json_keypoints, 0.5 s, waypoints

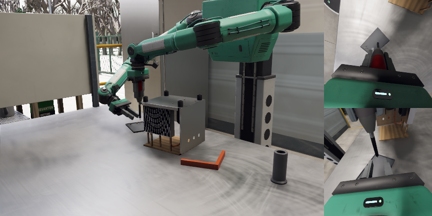R 530 -270 62, -24 88 -42, 97 26 0, 30. L 519 -234 172, 0 0 -100, 96 26 0, 34. Camera 1343 864 438, -64 -73 -24, -75 67 -3
{"right": {"points": [558.1, -375.4, 112.5, 505.3, -276.8, 62.2, 553.8, -263.7, 62.2]}, "left": {"points": [519.1, -233.6, 291.9, 545.2, -226.7, 171.9, 492.9, -240.9, 172.0]}}

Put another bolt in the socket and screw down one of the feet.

{"right": {"points": [549.9, -349.6, 97.9, 503.2, -249.4, 47.4, 540.2, -239.5, 47.4]}, "left": {"points": [518.8, -233.8, 292.9, 540.3, -228.0, 172.9, 497.7, -239.6, 172.9]}}
